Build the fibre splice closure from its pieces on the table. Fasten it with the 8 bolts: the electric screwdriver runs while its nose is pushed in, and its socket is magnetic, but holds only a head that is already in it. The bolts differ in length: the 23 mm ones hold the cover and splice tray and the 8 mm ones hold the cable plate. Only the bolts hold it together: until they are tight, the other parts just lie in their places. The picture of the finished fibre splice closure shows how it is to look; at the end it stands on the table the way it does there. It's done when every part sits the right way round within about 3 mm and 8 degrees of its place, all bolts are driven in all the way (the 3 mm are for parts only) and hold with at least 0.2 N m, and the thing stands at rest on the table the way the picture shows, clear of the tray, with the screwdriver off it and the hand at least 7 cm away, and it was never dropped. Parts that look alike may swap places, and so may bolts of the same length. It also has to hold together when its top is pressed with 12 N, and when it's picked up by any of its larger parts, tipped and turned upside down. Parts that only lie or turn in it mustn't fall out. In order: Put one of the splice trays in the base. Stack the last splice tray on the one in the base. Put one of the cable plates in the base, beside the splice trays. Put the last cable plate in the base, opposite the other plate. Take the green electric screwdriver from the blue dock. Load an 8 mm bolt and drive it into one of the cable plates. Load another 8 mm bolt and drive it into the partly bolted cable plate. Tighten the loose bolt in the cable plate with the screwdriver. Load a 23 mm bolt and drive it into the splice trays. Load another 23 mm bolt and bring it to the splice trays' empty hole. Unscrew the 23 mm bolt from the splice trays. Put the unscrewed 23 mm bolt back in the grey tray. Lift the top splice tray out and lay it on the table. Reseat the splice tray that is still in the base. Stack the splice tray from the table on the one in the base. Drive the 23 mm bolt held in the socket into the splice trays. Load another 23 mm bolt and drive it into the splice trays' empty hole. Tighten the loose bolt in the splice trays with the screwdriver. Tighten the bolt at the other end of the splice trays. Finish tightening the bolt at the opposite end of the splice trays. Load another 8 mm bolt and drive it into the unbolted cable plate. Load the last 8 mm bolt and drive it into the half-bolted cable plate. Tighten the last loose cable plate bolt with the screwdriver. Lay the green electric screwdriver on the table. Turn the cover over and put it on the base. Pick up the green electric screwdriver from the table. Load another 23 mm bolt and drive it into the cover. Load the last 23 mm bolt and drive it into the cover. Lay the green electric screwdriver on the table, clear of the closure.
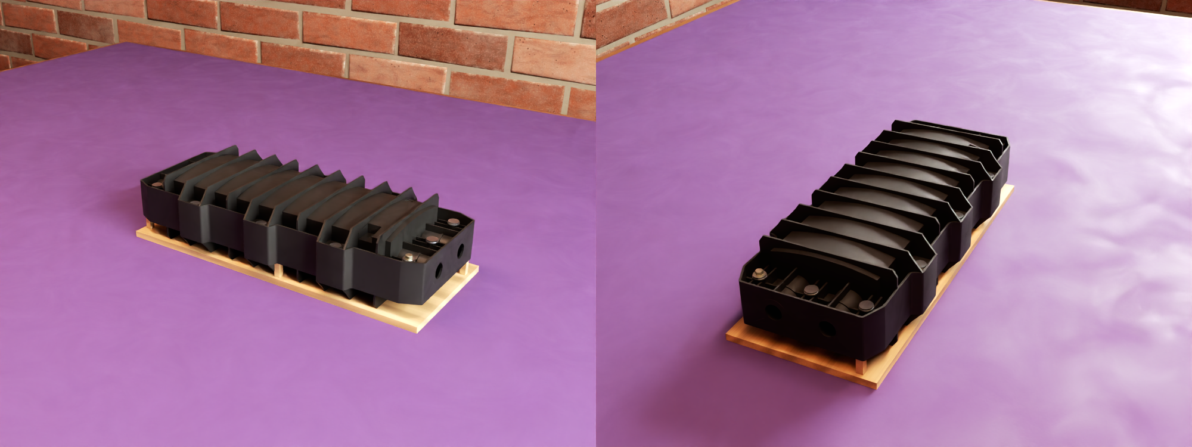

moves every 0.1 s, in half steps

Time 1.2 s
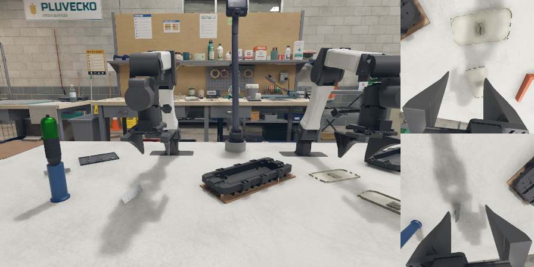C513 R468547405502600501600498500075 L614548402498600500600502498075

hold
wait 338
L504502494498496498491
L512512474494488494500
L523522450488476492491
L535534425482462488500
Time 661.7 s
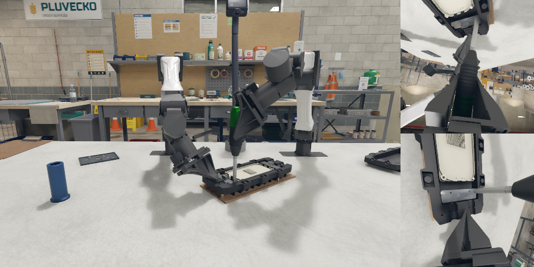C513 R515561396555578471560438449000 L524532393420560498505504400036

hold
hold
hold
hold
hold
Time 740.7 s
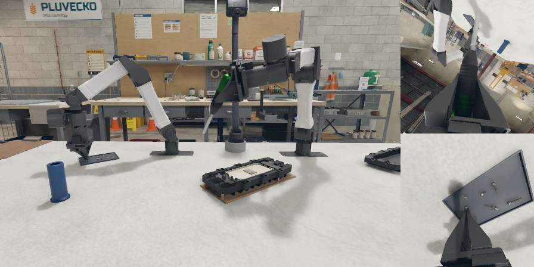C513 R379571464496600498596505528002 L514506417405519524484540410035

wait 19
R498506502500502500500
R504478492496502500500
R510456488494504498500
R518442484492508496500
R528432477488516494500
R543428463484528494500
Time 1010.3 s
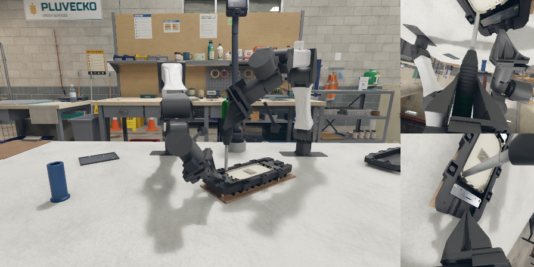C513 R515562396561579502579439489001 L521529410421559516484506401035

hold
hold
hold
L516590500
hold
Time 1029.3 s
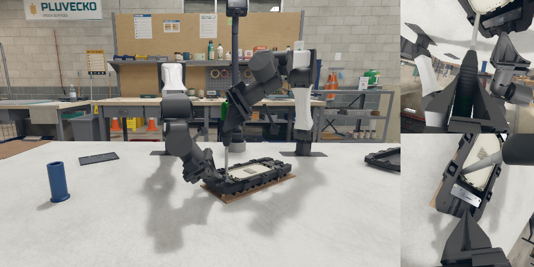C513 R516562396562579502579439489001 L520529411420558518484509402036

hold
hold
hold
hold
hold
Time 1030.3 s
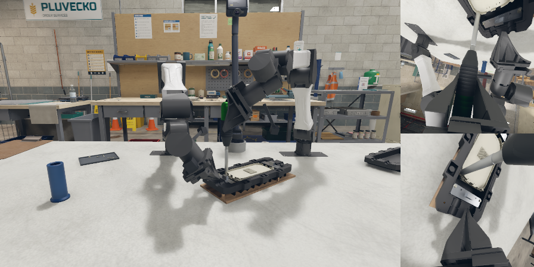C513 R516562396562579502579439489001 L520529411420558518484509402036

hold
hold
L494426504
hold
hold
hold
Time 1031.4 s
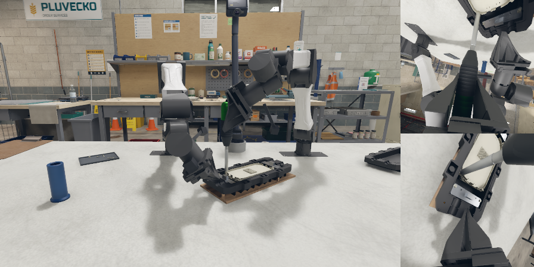C513 R516562396562579502579439489001 L520529411420558518484509402036

hold
hold
hold
hold
hold
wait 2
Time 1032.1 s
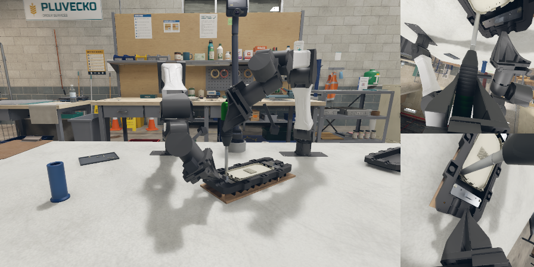C513 R516562396562579502579439489001 L520529411420558518484509402036

hold
hold
hold
hold
hold
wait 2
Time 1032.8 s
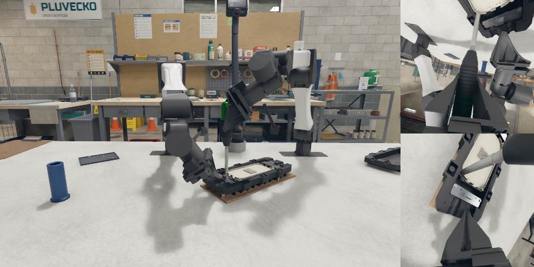C513 R516562396562579502579439489001 L520529411420558518484509402036

hold
hold
hold
hold
hold
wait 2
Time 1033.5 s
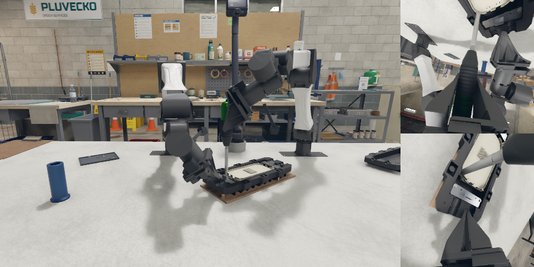C513 R516562396562579502579439489001 L520529411420558518484509402036

hold
hold
hold
hold
hold
hold
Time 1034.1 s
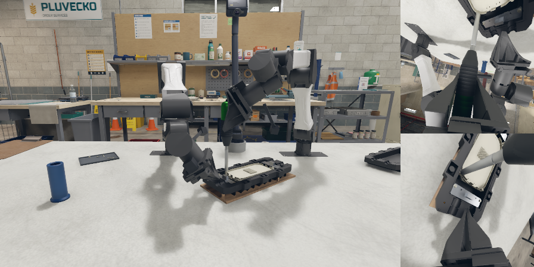C513 R516562396562579502579439489001 L520529411420558518484509402036

hold
hold
hold
hold
hold
hold
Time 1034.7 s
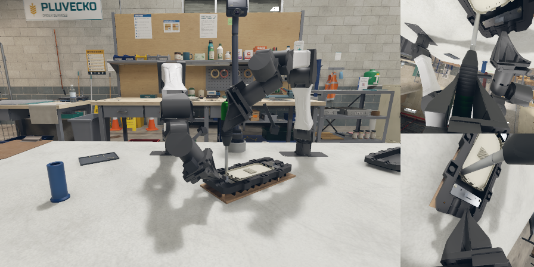C513 R516562396562579502578439489001 L520529411420558518484509402036

hold
hold
hold
hold
hold
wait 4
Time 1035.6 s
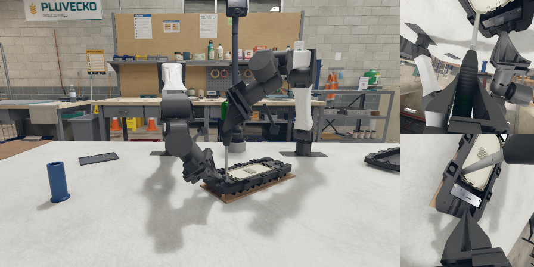C513 R516562396562579502578439489001 L520529411420558518484509402036

hold
hold
hold
hold
hold
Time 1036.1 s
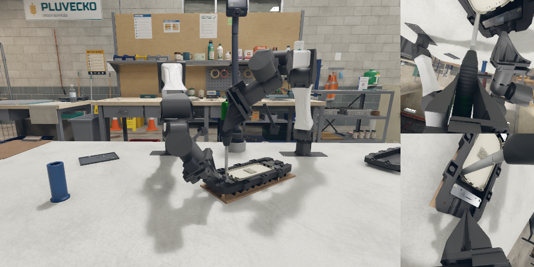C513 R516562396562579502578439489001 L520529411420558518484509402036

hold
hold
hold
hold
hold
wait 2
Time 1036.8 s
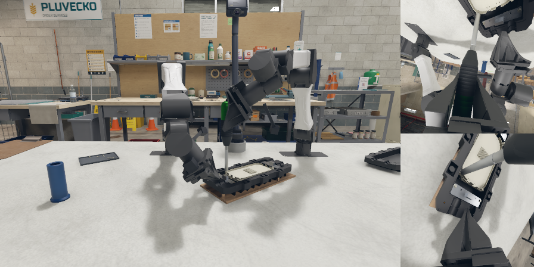C513 R516562396562579502578439489001 L520529411420558518484508402036

hold
hold
hold
hold
hold
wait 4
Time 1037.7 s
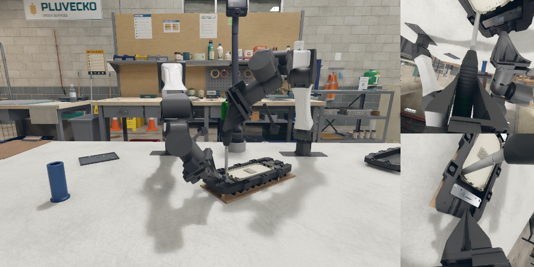C513 R516562396562579502578439489001 L520529411420558518484508402036

hold
hold
hold
hold
hold
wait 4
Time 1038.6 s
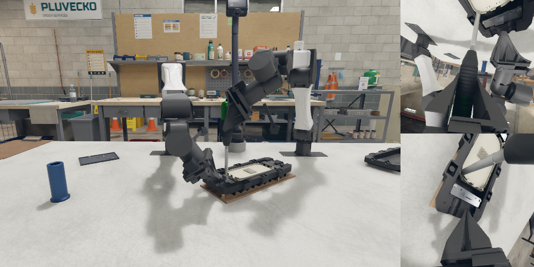C513 R516562396562579502578439489001 L520529411420558518484508402035

hold
hold
hold
hold
hold
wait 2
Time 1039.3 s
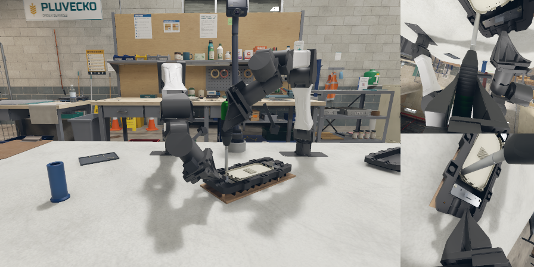C513 R516562396562579502578439489001 L520529411420558518484508402035

hold
hold
hold
hold
hold
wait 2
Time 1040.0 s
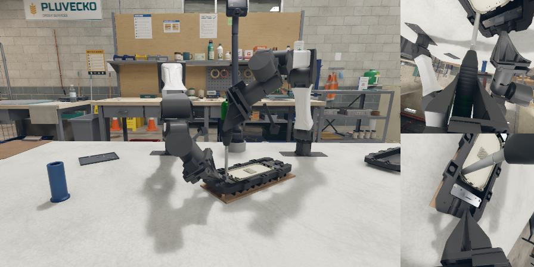C513 R516562396562579502578439489001 L520529411420558518484508402035

hold
hold
hold
hold
hold
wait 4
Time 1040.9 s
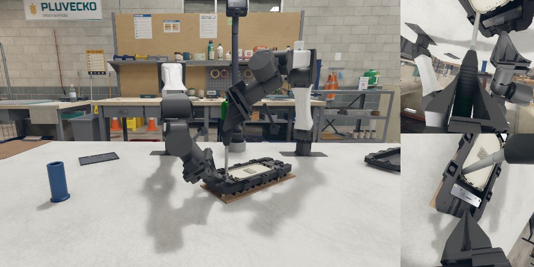C513 R516562396562579502578439489001 L520529411420558518484508402035

hold
hold
hold
hold
hold
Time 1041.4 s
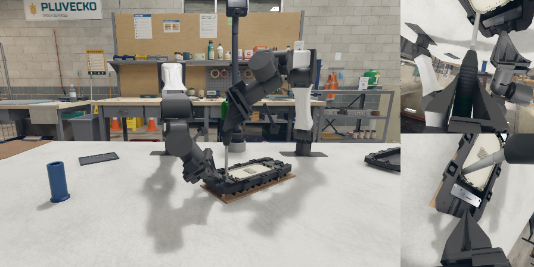C513 R516562396562579502578439489001 L520529411420558518484508402035

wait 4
L494422504484504518500
L494412506484504522500
L494404508482504522500
L496402508
L496402508482504524500
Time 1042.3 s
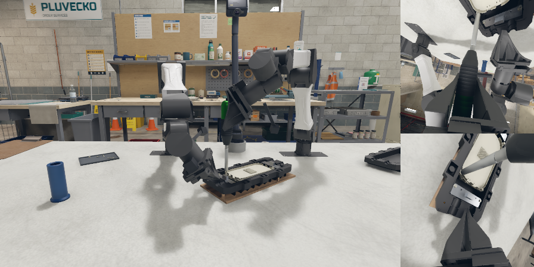C513 R516562396562579502578439489001 L520528411420557518484508402035

hold
hold
hold
hold
hold
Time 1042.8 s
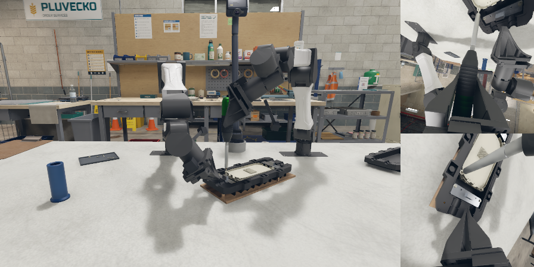C513 R516562396562579502578439489001 L521526411419557517484507402035

hold
hold
hold
hold
hold
hold
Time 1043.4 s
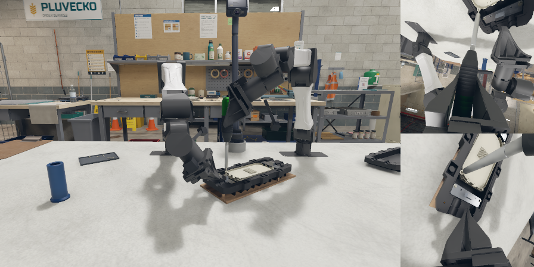C513 R516562396562579502578439489001 L521526411419557517484507402035

hold
hold
hold
hold
hold
hold
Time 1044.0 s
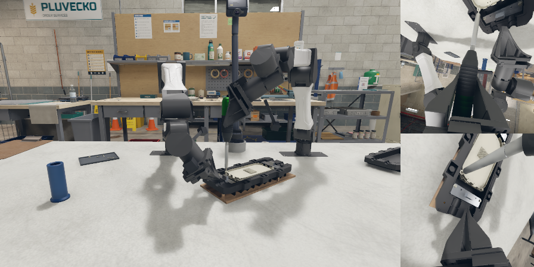C513 R516562396562579502578439489001 L521526411419557517484507402035

hold
hold
hold
hold
hold
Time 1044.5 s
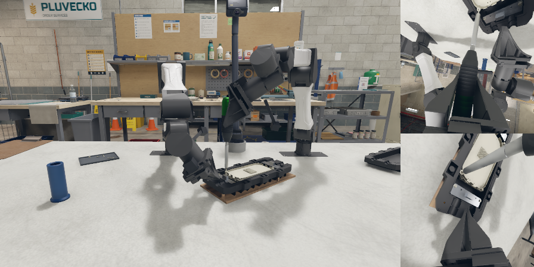C513 R516562396562579502578439489001 L521526411419557517484506402035

hold
hold
hold
hold
hold
hold
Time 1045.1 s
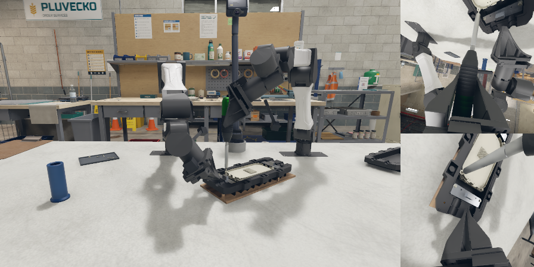C513 R516562396562579502578439489001 L521526411419557517484506402035

hold
hold
hold
hold
hold
hold
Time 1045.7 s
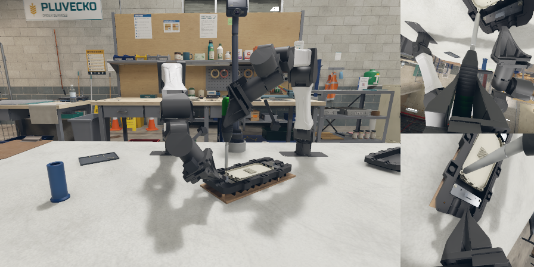C513 R516562396562579502578439489001 L521526411419557517484506402035

hold
hold
hold
hold
hold
hold
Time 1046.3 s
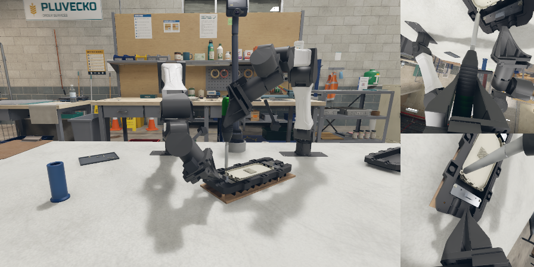C513 R516562396562579502578439489001 L521526411419557517484506402035

hold
hold
hold
hold
hold
hold
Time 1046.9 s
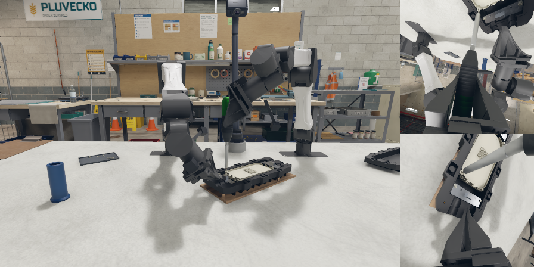C513 R516562396562579502578439489001 L521526411419557517484506402035

hold
hold
hold
hold
hold
hold
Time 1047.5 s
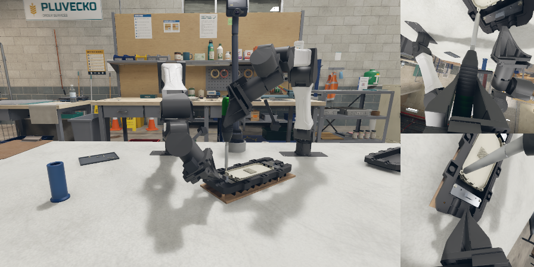C513 R516562396562579502578439489001 L521526411419557517484506402035

hold
hold
hold
hold
hold
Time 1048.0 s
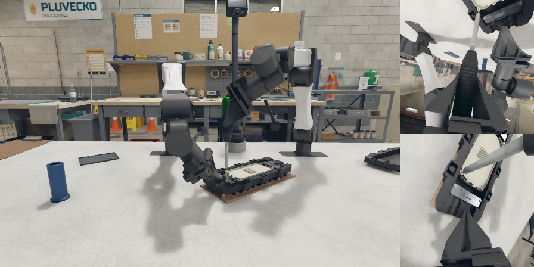C513 R516562396562579502578439489001 L521526411419557517484506402035

hold
hold
hold
hold
hold
hold
